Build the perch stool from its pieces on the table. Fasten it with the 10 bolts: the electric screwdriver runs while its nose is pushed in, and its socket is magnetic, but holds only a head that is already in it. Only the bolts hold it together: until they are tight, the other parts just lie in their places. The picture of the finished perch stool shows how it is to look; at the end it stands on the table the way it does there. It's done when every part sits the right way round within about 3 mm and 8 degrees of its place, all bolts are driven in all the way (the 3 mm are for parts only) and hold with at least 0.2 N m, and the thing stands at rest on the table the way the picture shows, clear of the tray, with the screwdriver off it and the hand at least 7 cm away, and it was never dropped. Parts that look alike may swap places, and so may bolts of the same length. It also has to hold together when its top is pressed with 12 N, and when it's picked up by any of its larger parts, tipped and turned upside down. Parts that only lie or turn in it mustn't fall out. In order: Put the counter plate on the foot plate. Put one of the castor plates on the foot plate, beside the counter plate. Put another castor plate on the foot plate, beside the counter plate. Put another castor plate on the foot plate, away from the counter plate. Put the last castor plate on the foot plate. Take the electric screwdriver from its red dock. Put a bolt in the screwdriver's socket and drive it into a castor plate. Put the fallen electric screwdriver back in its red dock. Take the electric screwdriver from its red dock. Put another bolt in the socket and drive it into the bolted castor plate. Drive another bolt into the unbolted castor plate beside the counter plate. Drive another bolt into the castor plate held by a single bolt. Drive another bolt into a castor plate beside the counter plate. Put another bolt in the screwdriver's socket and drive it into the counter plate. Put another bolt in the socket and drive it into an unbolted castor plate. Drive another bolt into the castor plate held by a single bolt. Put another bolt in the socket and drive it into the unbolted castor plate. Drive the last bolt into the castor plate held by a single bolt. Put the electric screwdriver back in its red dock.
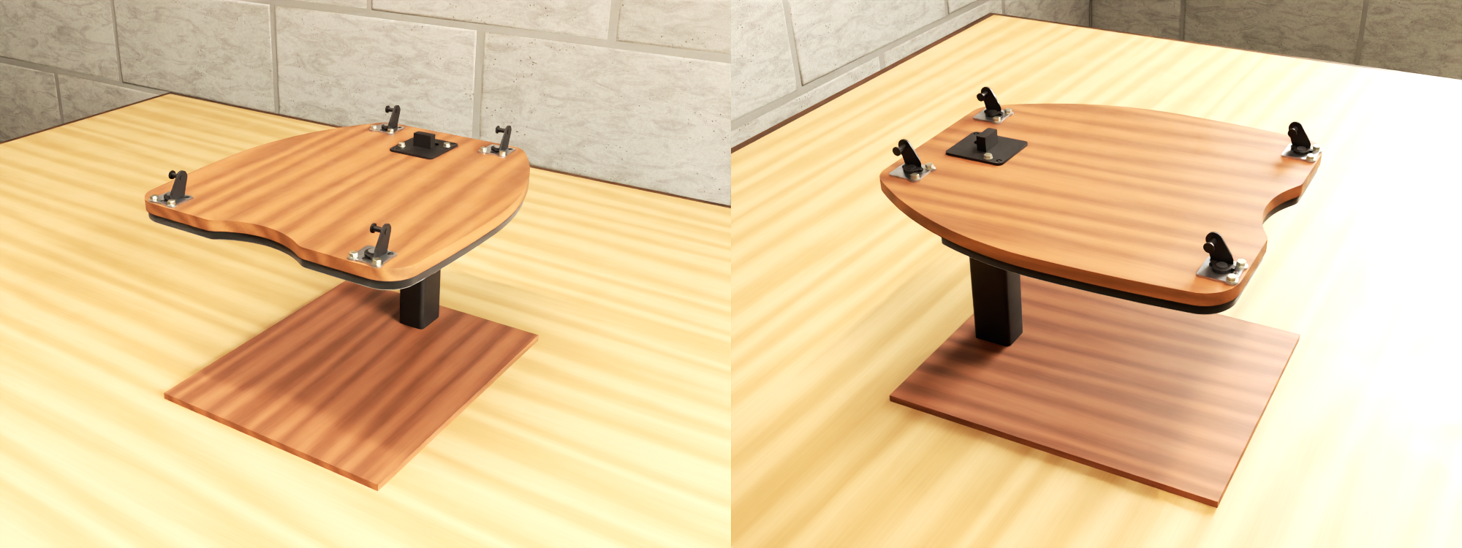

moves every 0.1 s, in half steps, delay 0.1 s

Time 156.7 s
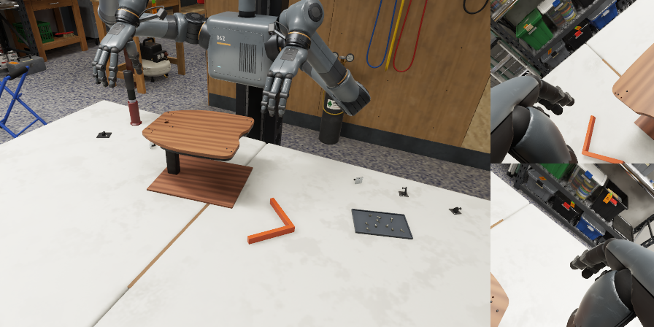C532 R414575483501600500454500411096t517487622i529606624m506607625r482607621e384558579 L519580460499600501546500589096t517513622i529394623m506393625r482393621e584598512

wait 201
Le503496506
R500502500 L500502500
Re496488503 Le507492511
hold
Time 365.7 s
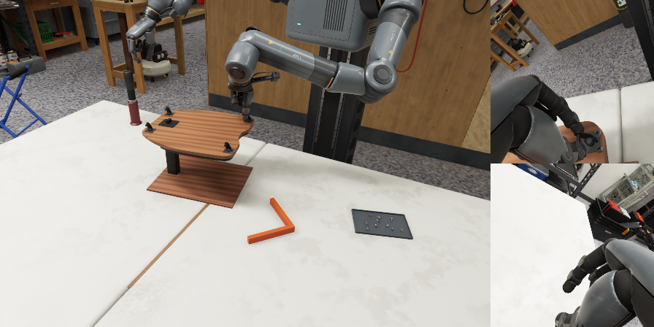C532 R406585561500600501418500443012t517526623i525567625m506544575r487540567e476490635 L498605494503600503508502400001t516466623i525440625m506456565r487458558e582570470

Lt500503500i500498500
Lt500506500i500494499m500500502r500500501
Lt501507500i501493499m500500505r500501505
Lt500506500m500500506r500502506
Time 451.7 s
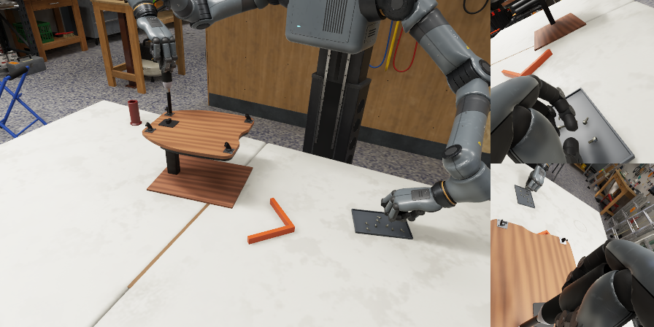C532 R440573500499600495562497421019t517526623i525563624m506560624r486543557e455552597 L601648427499597524597507477000t517465607i525442609m506456575r487459567e653570483

hold
R500500500
hold
R502502500
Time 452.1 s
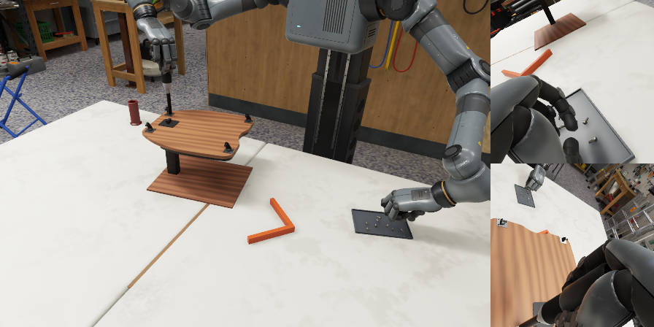C532 R440574499499600495562497421019t517526623i525563624m506560624r486543557e455552597 L601648427499597524597507476000t517465607i525442609m506456575r487459567e653570483

hold
hold
R500498500
hold
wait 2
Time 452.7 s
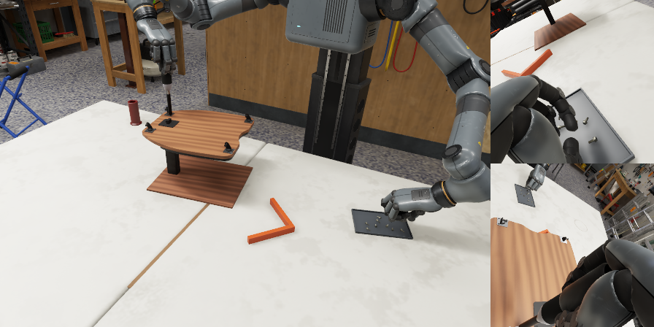C532 R440574499499600495562497421019t517526623i525563624m506560624r486543557e455553596 L601648427499597524597507476000t517465607i525442609m506456575r487459567e653570483

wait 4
R502502502
R502508502
R500512502498500500500
R500518502
R498520502
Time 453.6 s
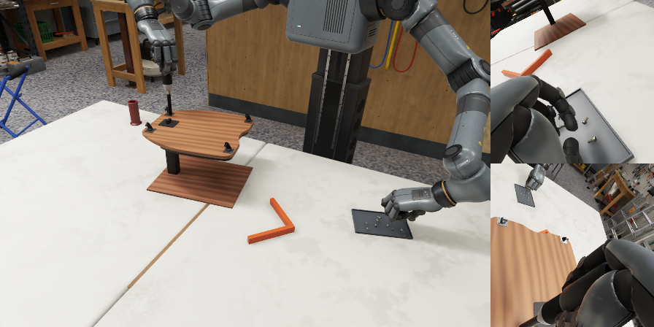C532 R440575500499600494562496421019t516526623i525563624m506560624r486543557e456553597 L601648427499597524597507476000t517465607i525442609m506456575r487459567e653570483

R498522502
R498524502
R498528502
Rm500488495
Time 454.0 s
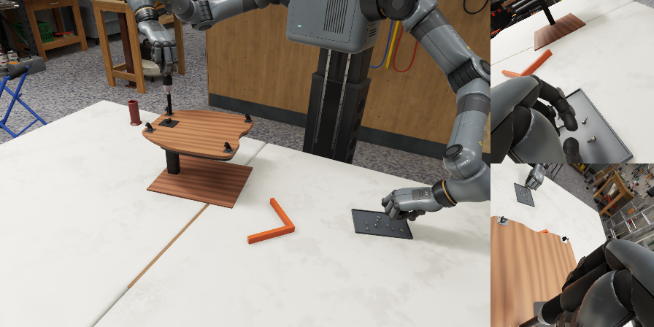C532 R441575500498600493562496421019t516527623i525563624m506560624r486543557e456554598 L602648427499597524597507476000t517465607i525442609m506456575r487459567e653570483

R496530501t505536484i498481493m500484491
R496532500
Rt506536485
R496532501
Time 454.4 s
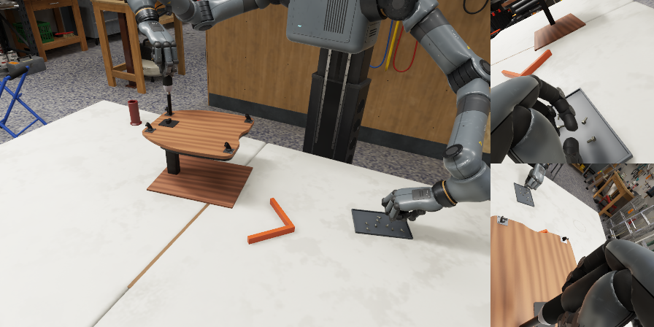C532 R441576499498600493562495422018t514527623i525563624m506561624r486543557e456554597 L602648427499597524597507476000t517465607i525442609m506456575r487459567e653570483

hold
R494534501t507535485
hold
R496534501502500500500
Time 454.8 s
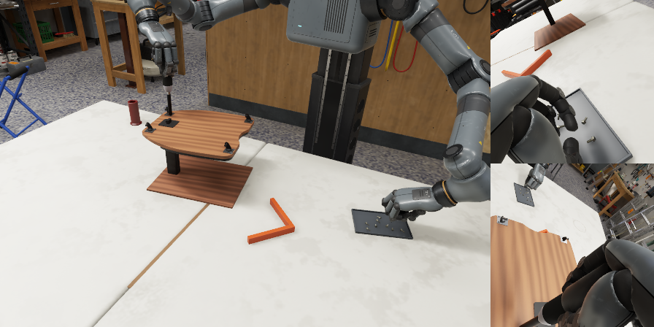C532 R441576499498600493562495422018t514527622i525563624m506561624r486543557e456554597 L602648427499597524597507476000t517465607i525442609m506456575r487459567e653570483

hold
hold
R492534501
hold
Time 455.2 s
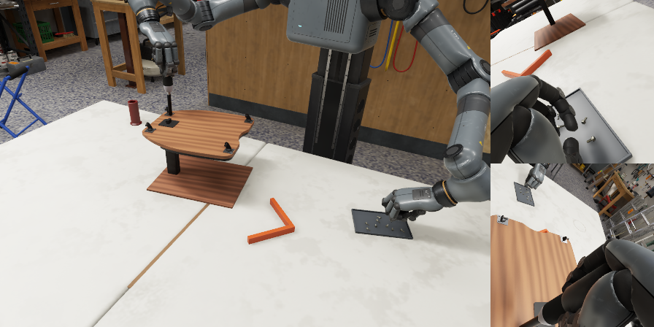C532 R441576499498600493562495422018t514527622i525563624m506561624r486543557e456554598 L602648427499597524597507476000t517465607i525442609m506456575r487459567e653570483

hold
hold
hold
R494534501
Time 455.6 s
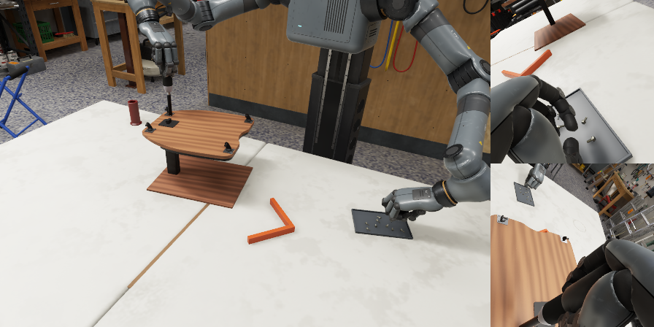C532 R441576499498600493562495422018t514527622i525563624m506561624r486543557e456554598 L602648427499597524597507476000t517465607i525442609m506456575r487459567e653570483

hold
hold
R494534501
hold
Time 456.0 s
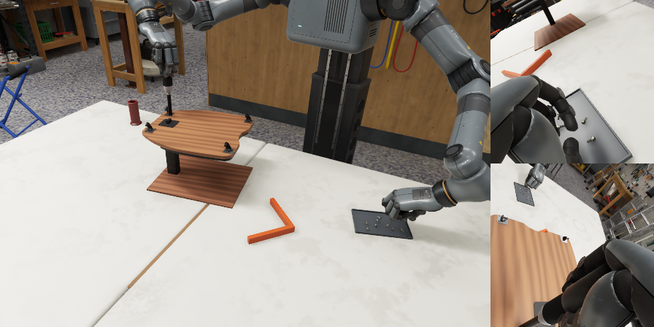C532 R441576499498600493562495422018t513527622i525563624m506561624r486543557e456554598 L602648427499597524597507476000t517465607i525442609m506456575r487459567e653570483

R494534501
hold
hold
R494534501
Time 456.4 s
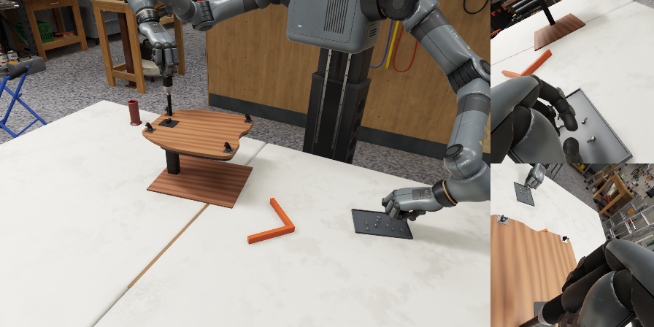C532 R441576499498600493562495422018t514527622i525563624m506561624r486543557e456554598 L602648427499597524597507476000t517465607i525442609m506456575r487459567e653570483

hold
R494536501
hold
R494534501
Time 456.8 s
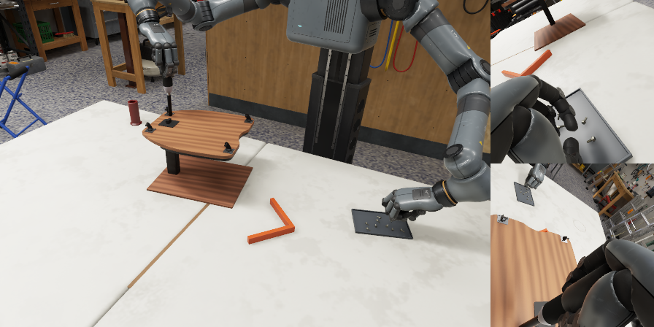C532 R441576499498600492562495422018t513527622i525563624m506561624r486543557e456554598 L602648427499597524597507476000t517465607i525442609m506456575r487459567e653570483

hold
hold
R494534501m500483492
R492534503t514534487
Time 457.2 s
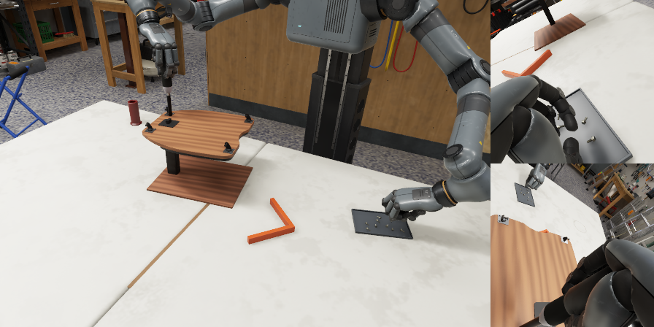C532 R441577499498600492563495422017t506528621i525562624m506562624r486543557e456555598 L602648427499597524597507477000t517465607i525442609m506456575r487459567e653570483

hold
hold
hold
hold
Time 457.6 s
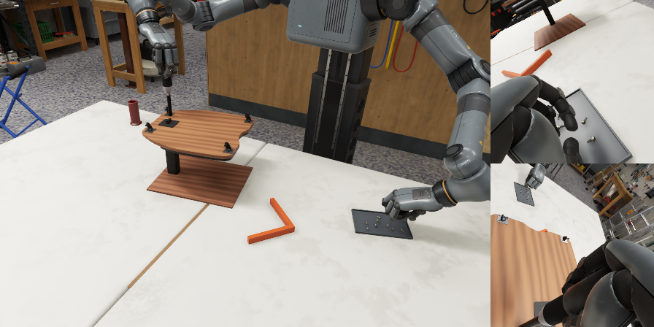C532 R441577499498600492562495422018t508528622i525562624m506562624r486543557e456555598 L602648427499597524597507476000t517465607i525442609m506456575r487459567e653570483

hold
Re520544484
hold
hold
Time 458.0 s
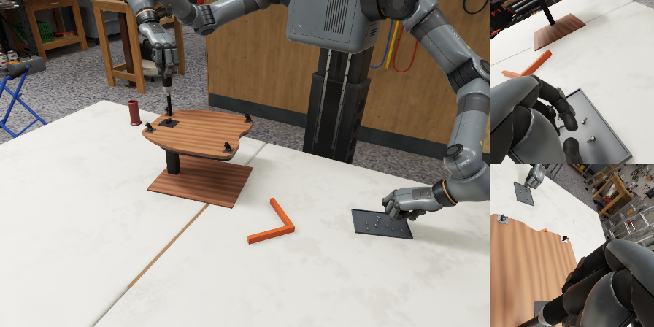C532 R441577499498600492562495422018t509528622i525562624m506562624r486543557e458559596 L602648427499597524597507476000t517465607i525442609m506456575r487459567e653570483

hold
hold
hold
hold
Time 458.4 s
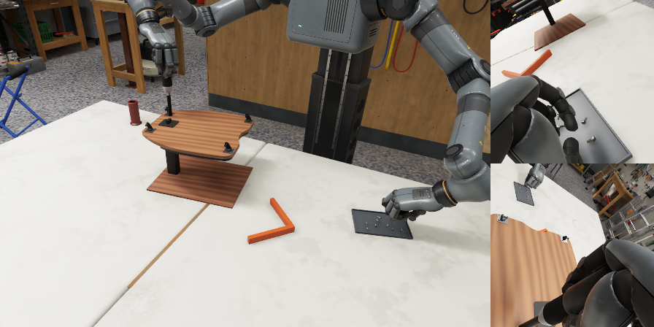C532 R441577499498600492562495422018t509528622i525562624m506562624r486543557e458559596 L602648427499597524597507476000t517465607i525442609m506456575r487459567e653570483

hold
hold
hold
hold
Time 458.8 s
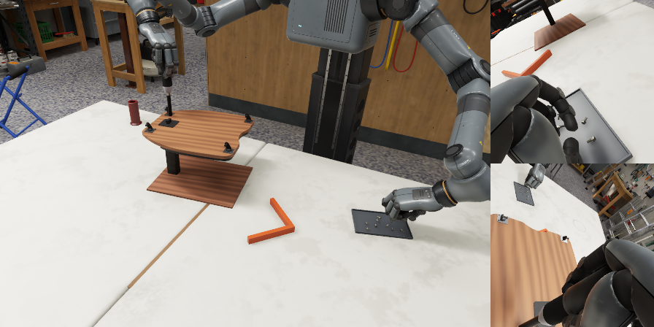C532 R441577499498600492562495422018t509528622i525562624m506562624r486543557e458559596 L602648427499597524597507476000t517465607i525442609m506456575r487459567e653570483

hold
hold
hold
hold
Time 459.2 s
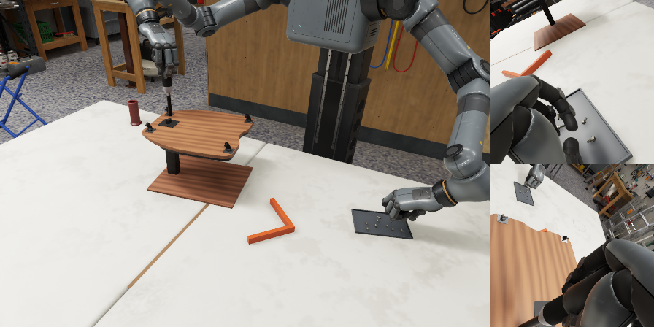C532 R441577499498600492562495422018t509528622i525562624m506562624r486543557e458559596 L602648427499597524597507476000t517465607i525442609m506456575r487459567e653570483

hold
hold
hold
hold
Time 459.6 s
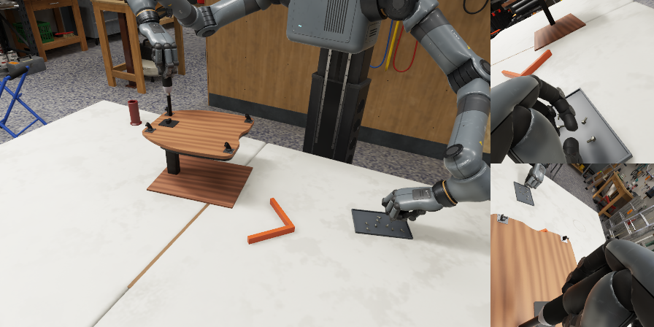C532 R441577499498600492562495422018t509528622i525562624m506562624r486543557e458559596 L602648427499597524597507476000t517465607i525442609m506456575r487459567e653570483

hold
hold
hold
hold
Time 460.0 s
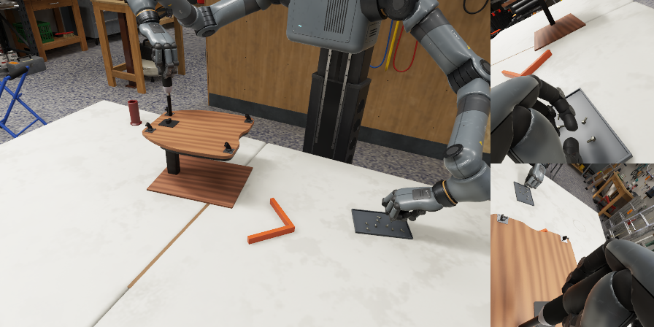C532 R441577499498600492562495422018t509528622i525562624m506562624r486543557e458559596 L602648427499597524597507476000t517465607i525442609m506456575r487459567e653570483

hold
hold
hold
hold
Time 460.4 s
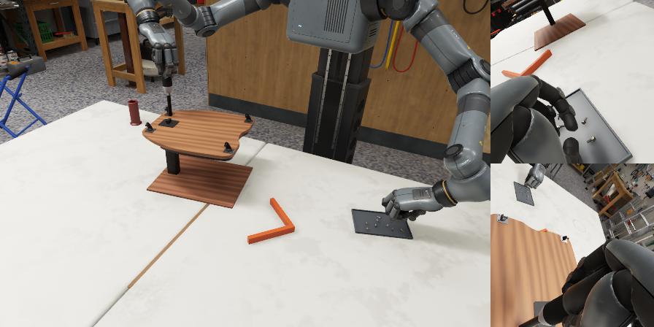C532 R441577499498600492562495422018t509528622i525562624m506562624r486543557e458559596 L602648427499597524597507476000t517465607i525442609m506456575r487459567e653570483

hold
hold
hold
hold
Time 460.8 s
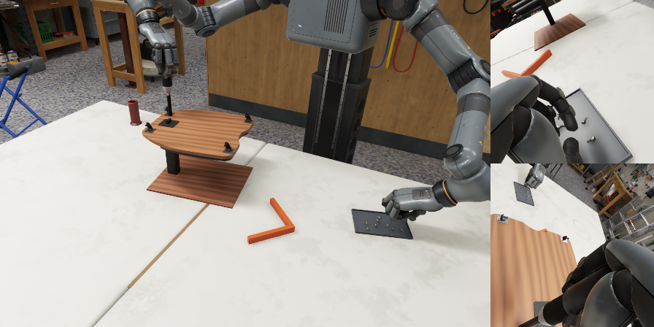C532 R441577499498600492562495422018t509528622i525562624m506562624r486543557e458559596 L602648427499597524597507476000t517465607i525442609m506456575r487459567e653570483

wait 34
R494530501 L496504501500502498500
R494516503 L495512507502506498500
R494500503 L494520513502510500500
R496484501 L496524514500514500500
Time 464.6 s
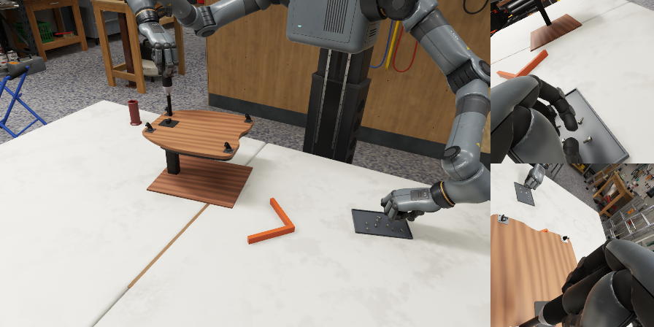C532 R440576500498600493562495422018t510528622i525563624m506562624r486543557e458559595 L601650429500597525596507472000t517465607i525442609m506456575r487459567e652571482

R500470502 L500522514500516500500
R500456500 L501518510500514500500
R506448501i498480493 L500512504498508500500
R514460498500504500500m500484492 L502508502
